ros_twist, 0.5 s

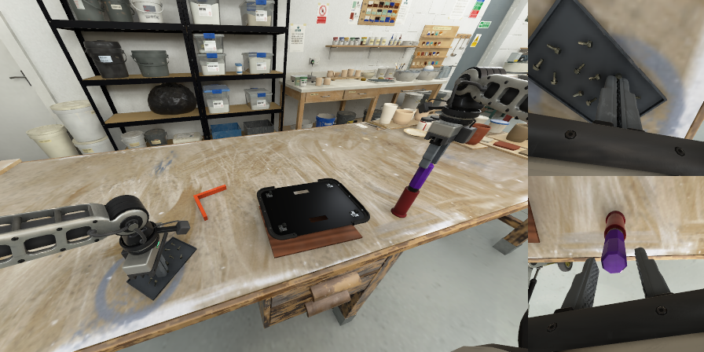R 388 -647 214, 0 0 -100, 15 -99 0, 44. L 442 135 15, 0 0 -100, -98 19 0, 2. Base. Head -20 35. Camera 122 -30 485, 77 -28 -57, -34 -94 0

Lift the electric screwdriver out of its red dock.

right_twist: {linear: {x: -0.005, y: 0.003, z: -0.122}, angular: {x: 0.00, y: 0.01, z: -0.19}}
right_gripper: {position: 0.044}
left_twist: {linear: {x: 0.000, y: 0.000, z: 0.000}, angular: {x: 0.00, y: 0.00, z: 0.00}}
left_gripper: {position: 0.000}
cmd_vel: {linear: {x: 0.000, y: 0.000}, angular: {z: 0.000}}
head: {pan: 0.00, tilt: 0.00}
